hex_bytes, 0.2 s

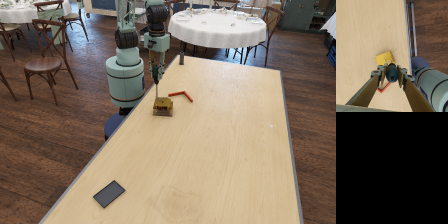R -52 613 1202, -1 100 0, -83 -1 55, 35. Base. Camera 867, 1 59 80, 100 -2 0

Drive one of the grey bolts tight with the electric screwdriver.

838760743800800800FF4800800800
